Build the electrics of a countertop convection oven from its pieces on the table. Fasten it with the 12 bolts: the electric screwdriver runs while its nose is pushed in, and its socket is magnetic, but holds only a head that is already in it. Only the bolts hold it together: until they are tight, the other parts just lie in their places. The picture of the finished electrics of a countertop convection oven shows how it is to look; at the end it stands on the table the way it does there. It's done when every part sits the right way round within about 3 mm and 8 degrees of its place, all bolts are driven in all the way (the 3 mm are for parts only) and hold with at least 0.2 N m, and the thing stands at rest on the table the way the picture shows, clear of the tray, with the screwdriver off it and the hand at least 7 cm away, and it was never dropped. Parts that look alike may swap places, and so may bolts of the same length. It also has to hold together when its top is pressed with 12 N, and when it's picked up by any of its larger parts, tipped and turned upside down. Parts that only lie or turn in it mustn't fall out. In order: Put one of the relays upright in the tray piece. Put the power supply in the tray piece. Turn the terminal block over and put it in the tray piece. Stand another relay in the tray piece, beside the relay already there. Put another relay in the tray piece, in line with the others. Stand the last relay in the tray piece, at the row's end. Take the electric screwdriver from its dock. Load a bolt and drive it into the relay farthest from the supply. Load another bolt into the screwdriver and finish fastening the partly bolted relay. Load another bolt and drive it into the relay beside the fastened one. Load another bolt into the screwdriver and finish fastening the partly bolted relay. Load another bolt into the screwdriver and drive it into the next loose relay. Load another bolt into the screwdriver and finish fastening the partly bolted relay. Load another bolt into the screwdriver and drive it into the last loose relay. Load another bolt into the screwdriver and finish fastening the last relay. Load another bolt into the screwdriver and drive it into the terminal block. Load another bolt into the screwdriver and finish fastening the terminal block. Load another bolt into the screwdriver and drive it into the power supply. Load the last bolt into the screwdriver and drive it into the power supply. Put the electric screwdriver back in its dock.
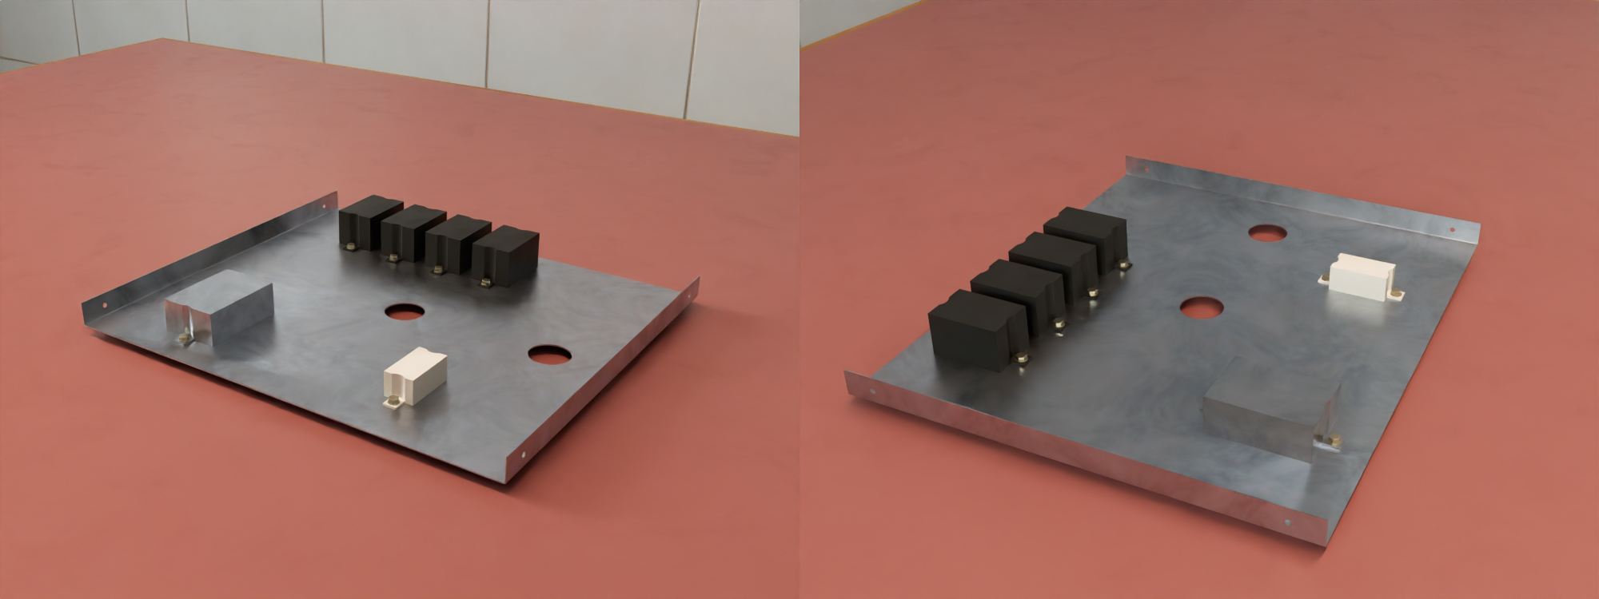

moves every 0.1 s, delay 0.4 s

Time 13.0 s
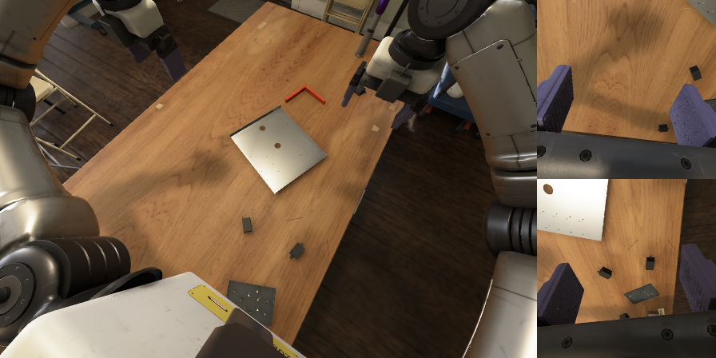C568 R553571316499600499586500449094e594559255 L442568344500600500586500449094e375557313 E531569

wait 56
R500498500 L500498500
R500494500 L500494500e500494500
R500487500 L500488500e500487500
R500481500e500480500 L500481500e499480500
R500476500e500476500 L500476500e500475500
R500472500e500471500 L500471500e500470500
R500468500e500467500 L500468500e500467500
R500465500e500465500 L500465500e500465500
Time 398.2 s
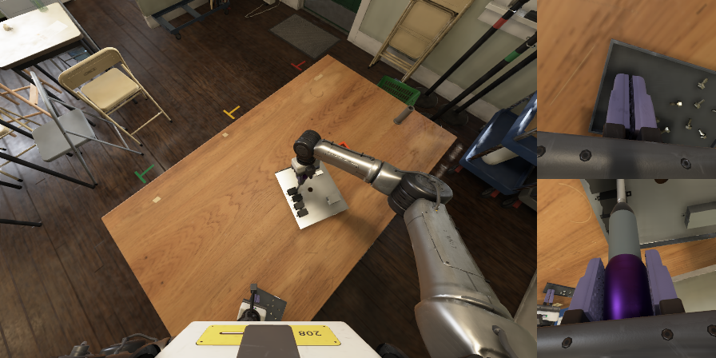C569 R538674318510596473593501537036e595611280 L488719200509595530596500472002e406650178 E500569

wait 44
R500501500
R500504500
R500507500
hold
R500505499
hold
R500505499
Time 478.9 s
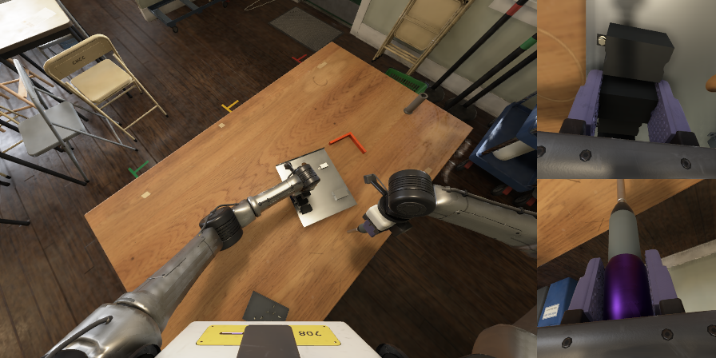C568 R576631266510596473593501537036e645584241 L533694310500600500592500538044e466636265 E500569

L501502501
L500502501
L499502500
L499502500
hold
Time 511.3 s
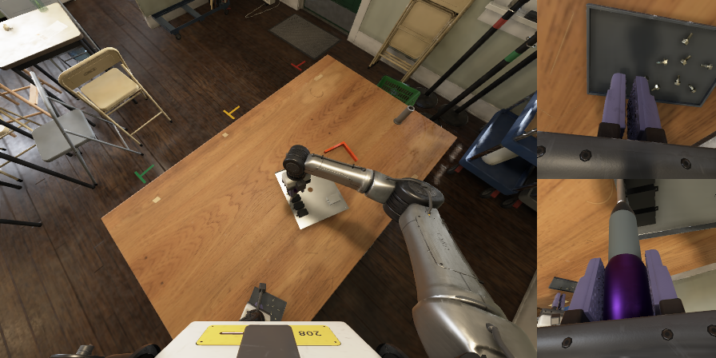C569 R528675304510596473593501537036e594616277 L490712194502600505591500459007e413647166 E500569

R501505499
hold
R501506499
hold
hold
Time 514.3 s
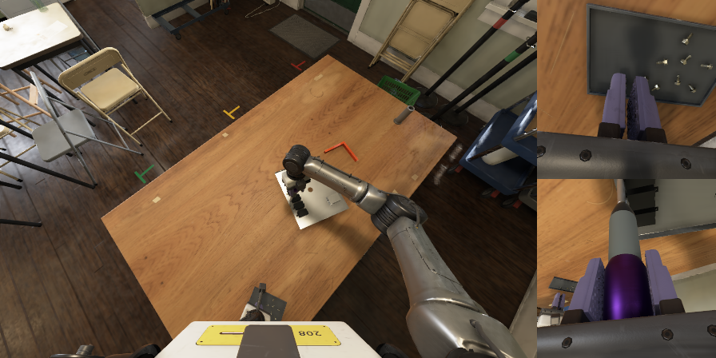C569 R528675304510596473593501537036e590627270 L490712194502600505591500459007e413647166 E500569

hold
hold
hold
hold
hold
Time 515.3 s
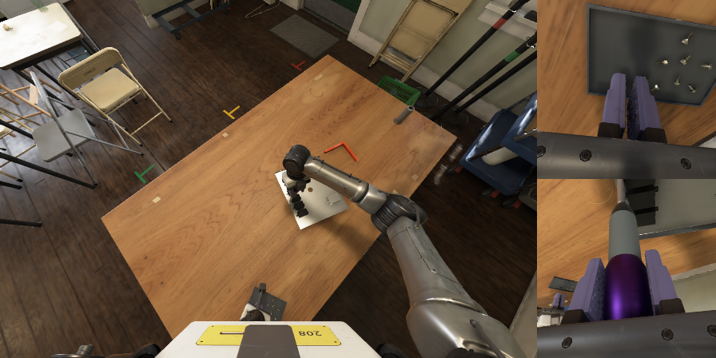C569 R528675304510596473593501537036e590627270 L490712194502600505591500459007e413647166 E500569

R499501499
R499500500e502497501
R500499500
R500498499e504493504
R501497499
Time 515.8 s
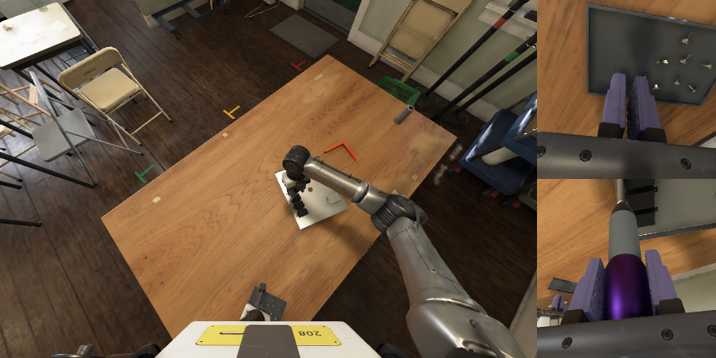C569 R528675304510596473593500537036e590627269 L490712193502600505591500459007e413647166 E500569

R501495500
R501494500
R501495501
hold
R500498501
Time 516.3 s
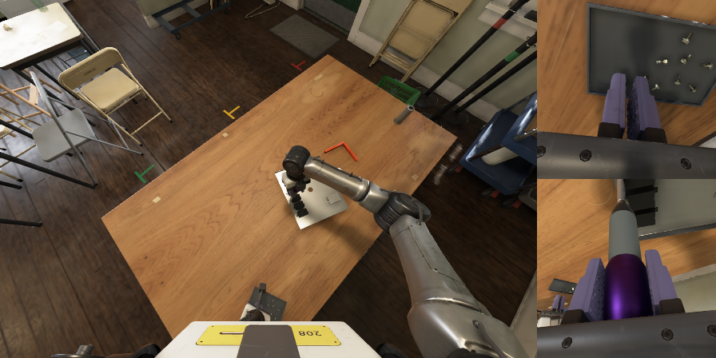C569 R528674304510596475593500537036e592625271 L490712193502600505591500459007e413647166 E500569

R500498501
hold
hold
hold
hold
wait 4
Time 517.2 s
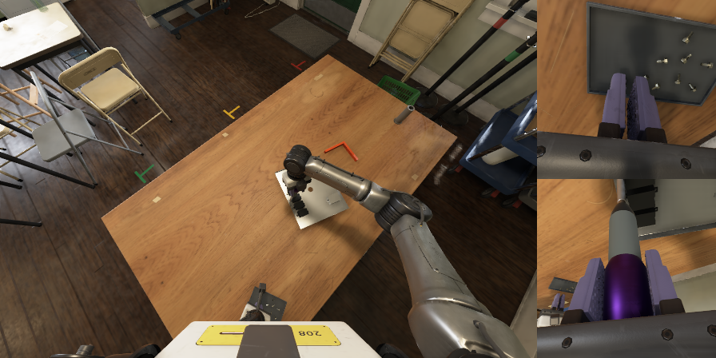C569 R529674304510596474593500537036e592625271 L490712193502600505591500459007e413647167 E500569

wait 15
R501499501
R501502501
R501505501
R500506501
R501509500
R501508499
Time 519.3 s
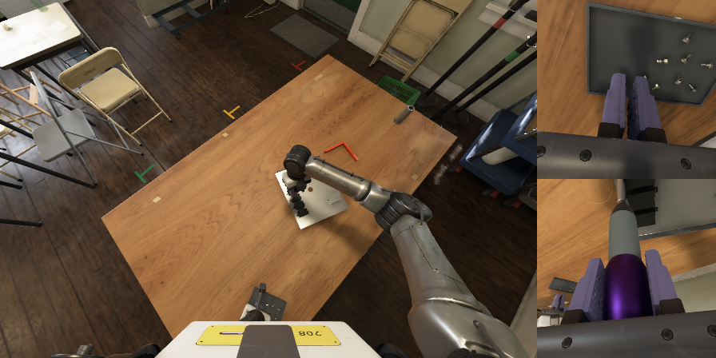C569 R529674304510596474593501537036e592625271 L490712193502600505591500459007e413647167 E500569

hold
hold
hold
R501507500
hold
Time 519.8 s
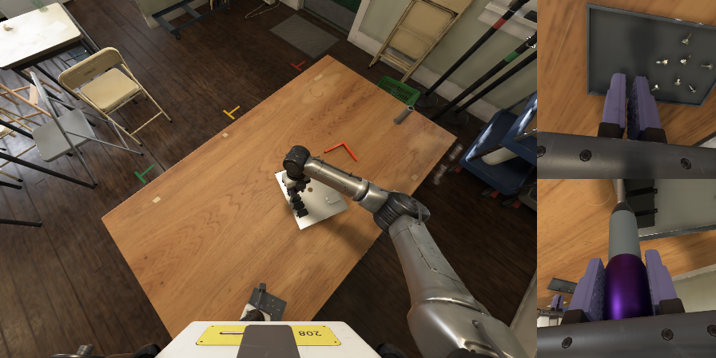C569 R529676304511596473592500538036e591625271 L490712194502600505591500459007e413647167 E500569

R501507498
R500505500
hold
hold
hold
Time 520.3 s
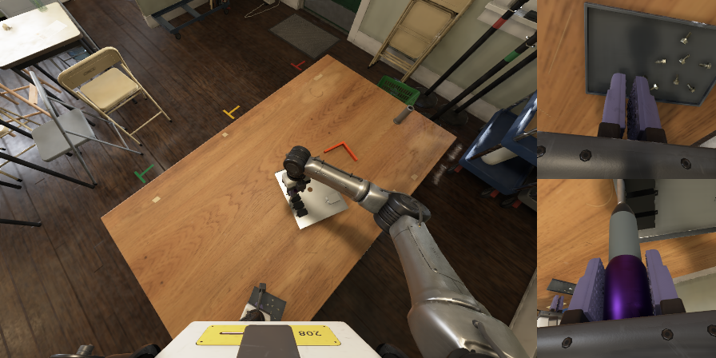C569 R529676304510596474592501538037e592626270 L490712193502600505591500459007e413647167 E500569

hold
hold
R505505501
hold
R506506501
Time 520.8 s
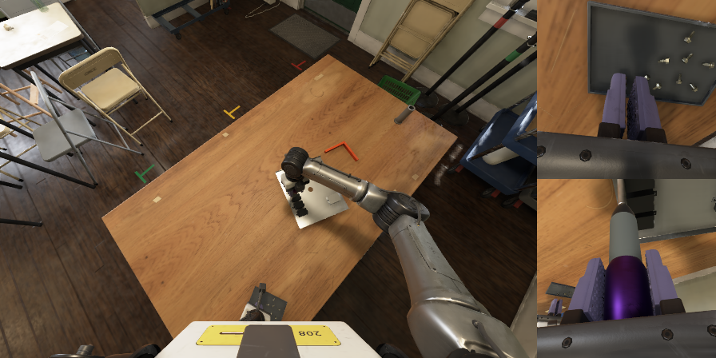C569 R528676304512596476592498539037e591626271 L490712193502600505591500459007e413647167 E500569

hold
hold
hold
hold
hold
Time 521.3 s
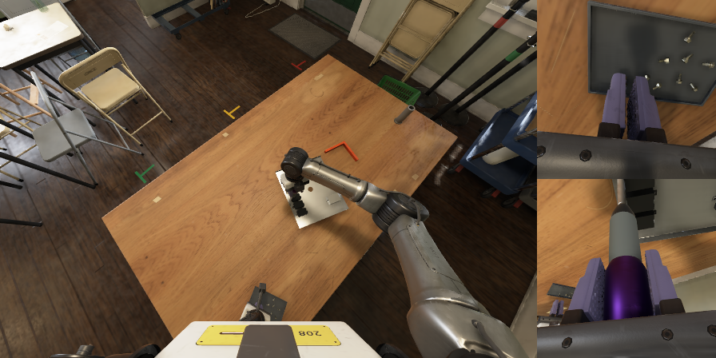C569 R528676304512596476593498538036e591626271 L489712193502600505591500459007e413647167 E500569

R506505501
hold
R506506501
hold
hold
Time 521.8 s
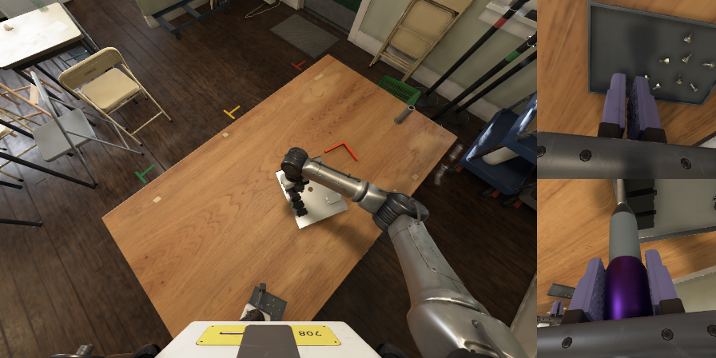C569 R528676304512596476593498538036e591626271 L489712193502600505591500459007e413647167 E500569

hold
hold
hold
hold
hold
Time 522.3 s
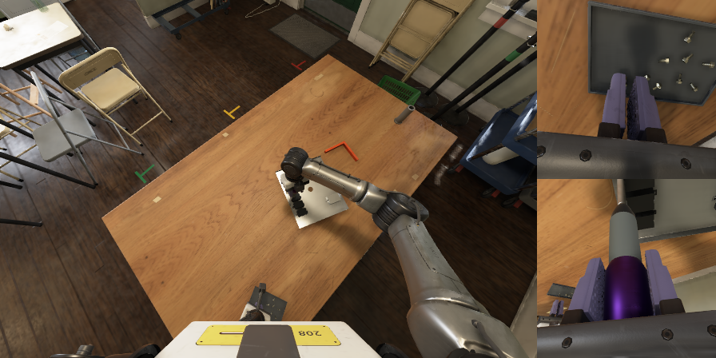C569 R528676304512596476593498538036e591626271 L489712193502600505591500459007e413647167 E500569

hold
hold
hold
hold
hold
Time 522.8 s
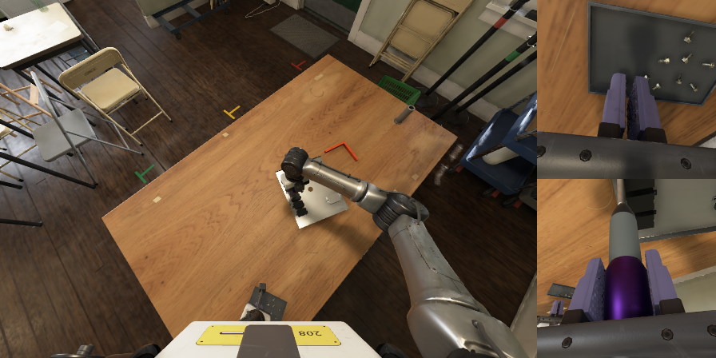C569 R528676304512596477593498538036e591626271 L489712193502600505591500459007e413647167 E500569

hold
hold
hold
hold
hold
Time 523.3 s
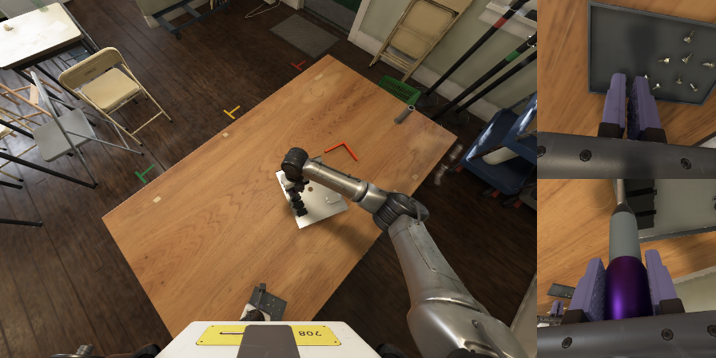C569 R528676304512596476593498538036e591626271 L489712193502600505591500459007e413647167 E500569

hold
hold
hold
hold
hold
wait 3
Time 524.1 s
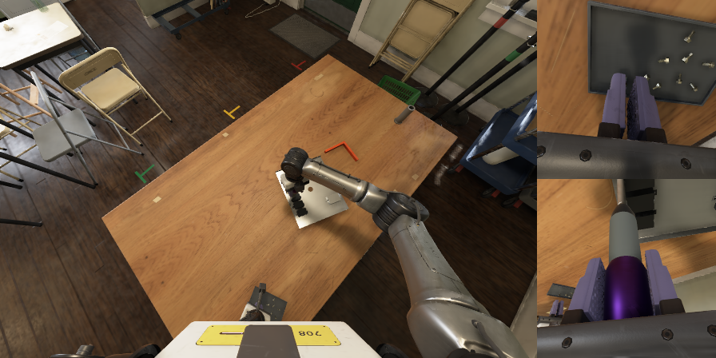C569 R528676304512596476593498538036e591626271 L490712193502600505591500459007e413647167 E500569

hold
Re481539469
hold
hold
R504506498
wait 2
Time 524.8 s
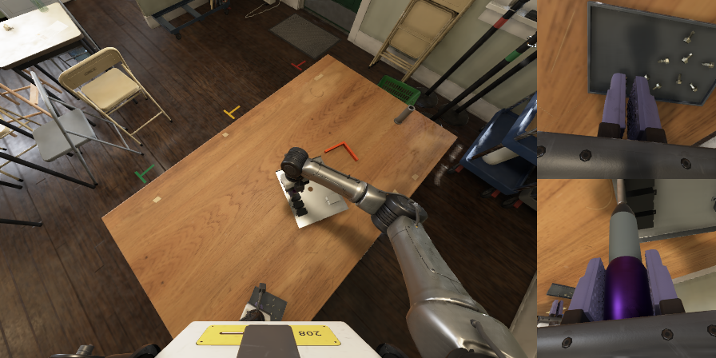C569 R528676305512597477593497538036e586635264 L490712194502600505591500459007e413648167 E500569

hold
hold
hold
hold
hold
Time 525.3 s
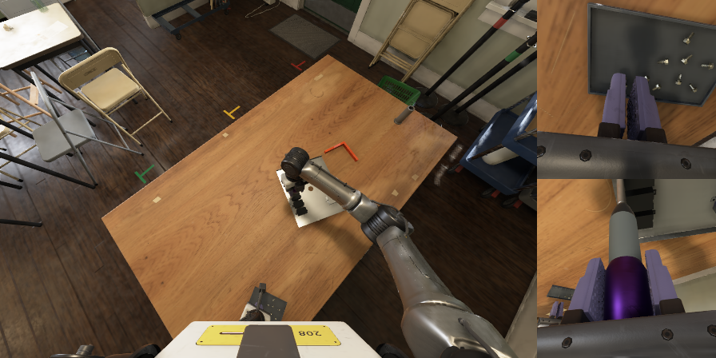C569 R528676304512597477593497537036e586635263 L490712193502600505591500459007e413647166 E500569

hold
hold
hold
hold
hold
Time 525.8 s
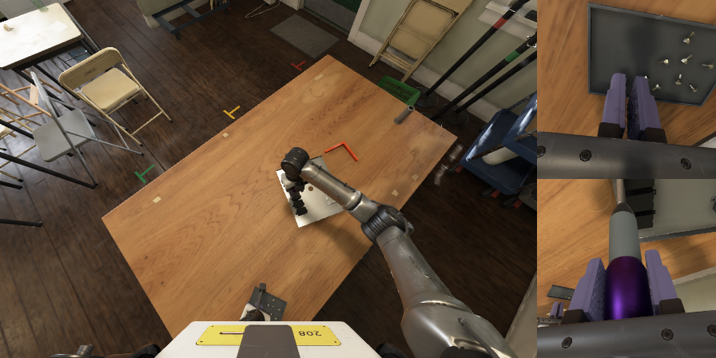C569 R528676304512597477593497537036e586635263 L490712194502600505591500459007e413647167 E500569

hold
hold
hold
hold
hold
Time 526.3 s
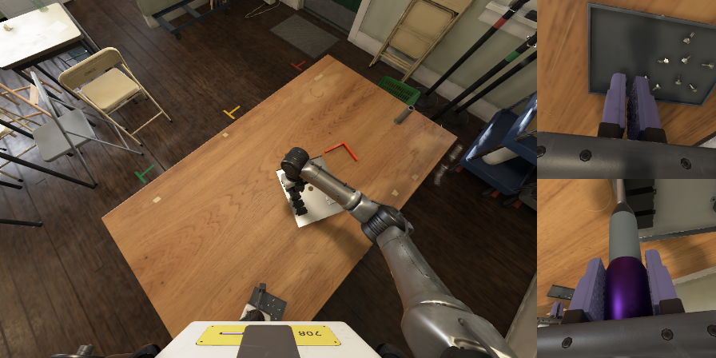C569 R528676304512597477593497537036e586635263 L490712194502600505591500459007e413647167 E500569

hold
hold
hold
hold
hold
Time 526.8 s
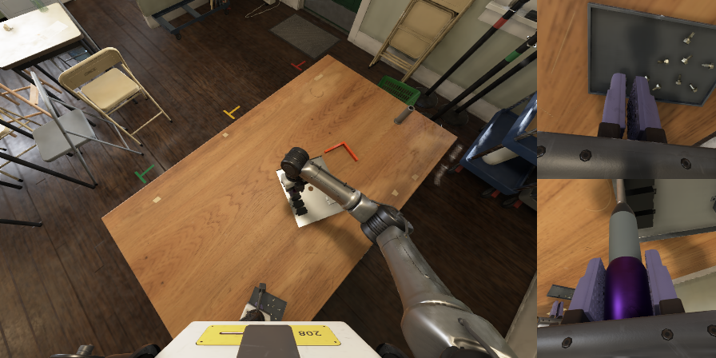C569 R528676304512597477593497537036e586635263 L490712194502600505591500459007e413647167 E500569

hold
hold
hold
hold
hold
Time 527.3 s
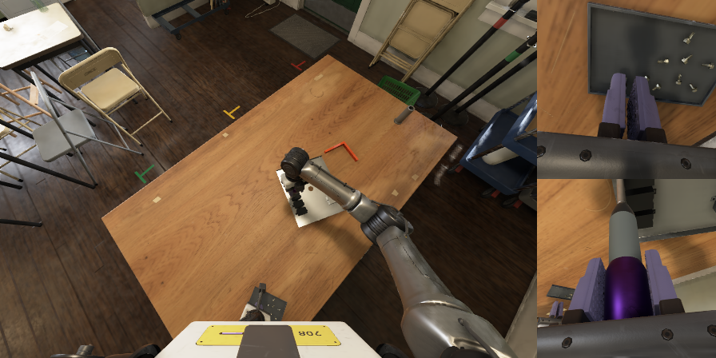C569 R528676304512597477593497538036e586635263 L490712193502600505591500459007e413647167 E500569

hold
hold
hold
hold
hold
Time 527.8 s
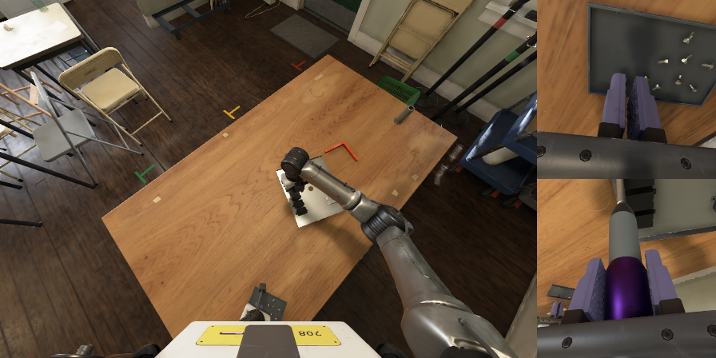C569 R528676304512597477593497537036e586635263 L490712193502600505591500459007e413647167 E500569

hold
R504506499496500503500
hold
hold
hold
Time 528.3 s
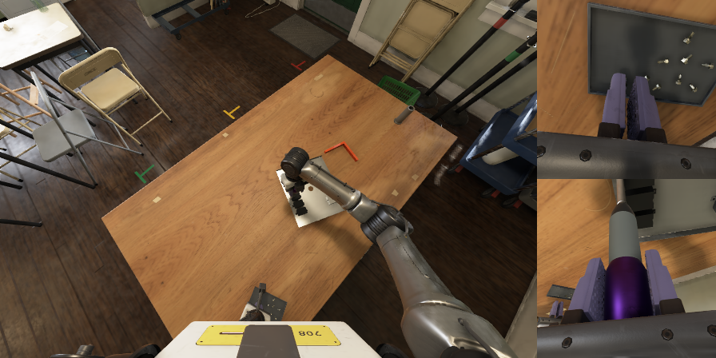C569 R528676304513597477593497537036e586635263 L490712193502600505591500459007e413647167 E500569

hold
hold
hold
R503506498
hold
